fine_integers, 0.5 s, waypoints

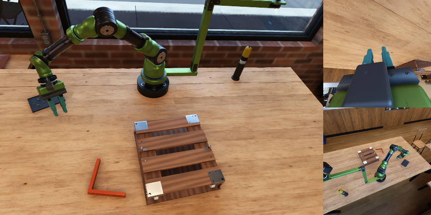R 206 -420 62, 42 18 -89, -54 84 -9, 28. Camera 837 -120 778, -66 14 -74, 12 99 8
20582,-42041,6182,-7849,25481,673,2799

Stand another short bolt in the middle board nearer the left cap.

7388,-50873,3764,-5650,28923,-1353,2799
